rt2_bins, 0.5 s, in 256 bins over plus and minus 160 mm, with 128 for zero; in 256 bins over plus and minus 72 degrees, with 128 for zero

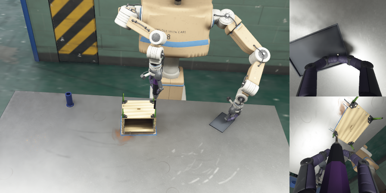R 434 -102 326, -5 6 -100, -82 -57 1, 27, tips 0 -26 145, 0 18 146. L 317 374 2, -11 -8 -99, -54 84 0, 0, tips 0 8 130, 0 -6 130. Base. Camera 1726 -138 1416, -75 -1 -66, -4 100 3

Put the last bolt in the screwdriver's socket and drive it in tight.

0 128 128 128 128 128 128 232 128 128 128 128 128 128 128 128 138 128 128 128 255 128 128 128 128 128 128 128 128 128
